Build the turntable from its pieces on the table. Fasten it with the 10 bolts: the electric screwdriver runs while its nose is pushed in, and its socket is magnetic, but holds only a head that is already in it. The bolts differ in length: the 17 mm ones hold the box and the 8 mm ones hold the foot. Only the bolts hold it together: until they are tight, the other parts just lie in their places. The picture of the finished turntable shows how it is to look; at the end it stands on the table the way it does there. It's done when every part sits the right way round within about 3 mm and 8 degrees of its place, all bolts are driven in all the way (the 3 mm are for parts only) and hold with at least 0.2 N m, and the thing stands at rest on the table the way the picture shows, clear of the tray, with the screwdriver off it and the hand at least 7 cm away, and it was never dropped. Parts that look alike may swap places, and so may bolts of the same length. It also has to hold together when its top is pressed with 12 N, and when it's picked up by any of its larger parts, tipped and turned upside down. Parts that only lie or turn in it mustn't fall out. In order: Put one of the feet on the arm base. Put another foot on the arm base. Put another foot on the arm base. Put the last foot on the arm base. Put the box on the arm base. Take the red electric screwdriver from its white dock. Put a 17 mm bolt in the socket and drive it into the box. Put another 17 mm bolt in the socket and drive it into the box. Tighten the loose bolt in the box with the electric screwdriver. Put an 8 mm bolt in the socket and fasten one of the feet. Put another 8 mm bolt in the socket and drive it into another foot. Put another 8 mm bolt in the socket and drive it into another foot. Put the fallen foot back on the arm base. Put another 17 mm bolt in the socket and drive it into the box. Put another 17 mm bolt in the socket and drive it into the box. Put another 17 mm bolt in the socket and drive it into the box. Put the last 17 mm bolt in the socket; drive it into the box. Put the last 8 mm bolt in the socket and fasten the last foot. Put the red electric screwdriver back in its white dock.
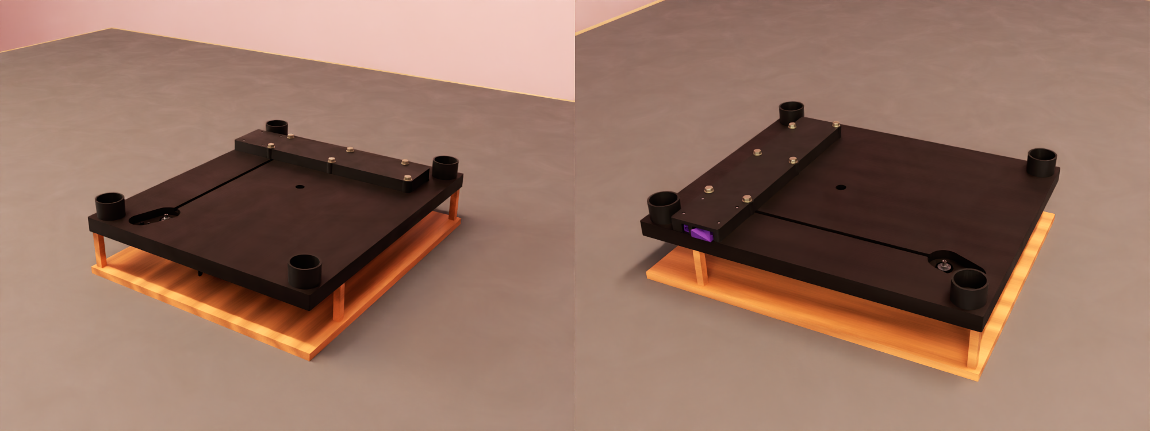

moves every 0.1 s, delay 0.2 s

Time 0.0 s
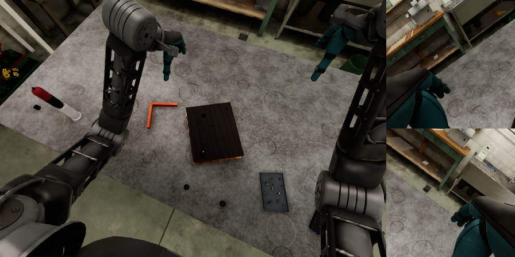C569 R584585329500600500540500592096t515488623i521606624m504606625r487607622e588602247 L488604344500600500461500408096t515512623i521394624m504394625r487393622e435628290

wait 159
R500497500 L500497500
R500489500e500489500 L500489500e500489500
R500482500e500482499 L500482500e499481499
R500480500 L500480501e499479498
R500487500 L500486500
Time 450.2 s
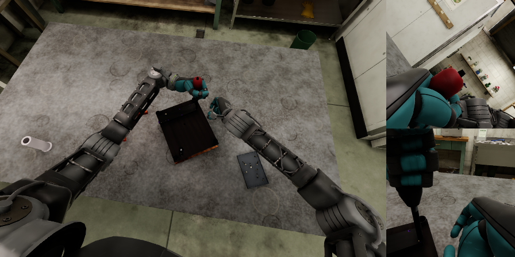C568 R519658337452587514528500596007t518532606i518563607m506543574r490540566e594607236 L511623329545498411411504455000t535438603i520464571m505465570r491468564e424629283

L500500498
L498500499
L497500501
L498500502
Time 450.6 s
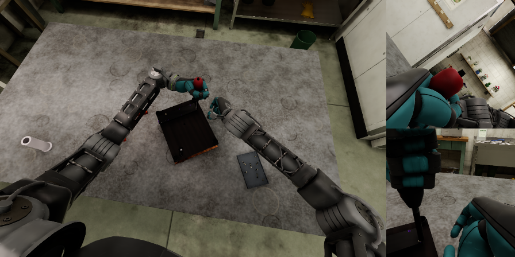C568 R519658337452587514528500596007t518532606i518563607m506543574r490540566e594607236 L512623328545498410411504455000t535438603i520464571m506465570r491468564e424629283

L499499503
L501499503
hold
L501500500
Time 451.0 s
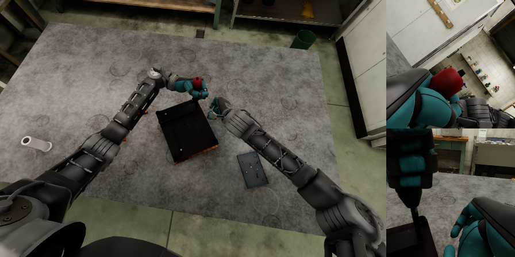C568 R519658337452587514528500596007t518532606i518563607m506543574r490540566e594607236 L511623328545498411411504455000t535438603i520464571m506465570r491468564e423629283

L501501499
L500501499
L499501499m500491488
L498501500
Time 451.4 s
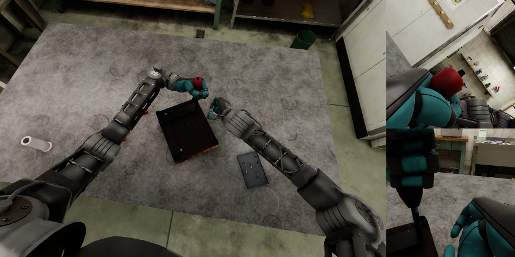C568 R519658337452587514528500596007t518532606i518563607m506543574r490540566e594607236 L511623328545497411411504455000t535438603i520464571m506465570r491468564e424629283

L499500501
hold
L500500501500500500500
L500501502499500499500m499492488
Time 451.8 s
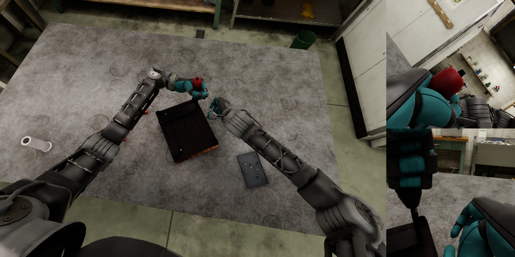C568 R519658337452587514528500596007t518532606i518563607m506543574r490540566e594607236 L511623328545498411411504455000t535438603i520464571m506465570r491468564e423629283

L500502502
L501503501
L501503500
hold
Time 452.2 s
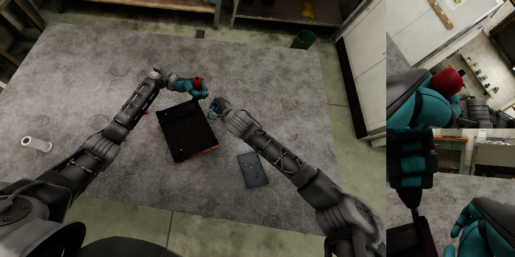C568 R519658337452587514528500596007t518532606i518563607m506543574r490540566e594607236 L511623329545497411411504455000t535438603i520464571m505465570r491468564e424629283

L500502500
hold
hold
Lm500491488
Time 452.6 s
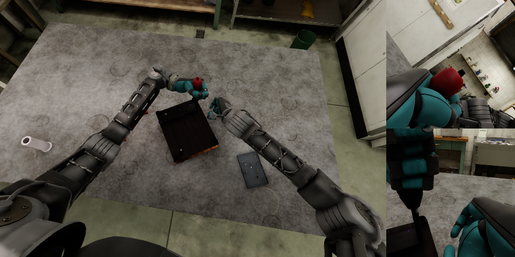C568 R519658337452587514528500596007t518532606i518563607m506543574r490540566e594607236 L511623329545497411411504455000t535438603i520464571m505465570r491468564e424629283

L500502500
hold
hold
L500502500
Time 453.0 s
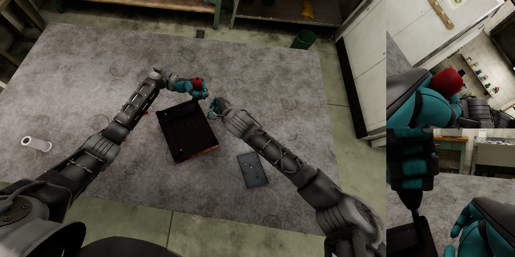C568 R519658337452587514528500596007t518532606i518563607m506543574r490540566e594607236 L511624329545497411411504455000t535438603i520464571m505465570r491468564e424629283

hold
hold
hold
L500502500m501492488
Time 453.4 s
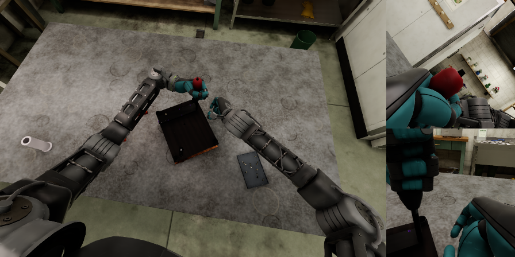C568 R519658337452587514528500596007t518532606i518563607m506543574r490540566e594607236 L511624329545497411411504455000t535438603i520464571m505465570r491468564e424629283

hold
hold
L501502500
hold
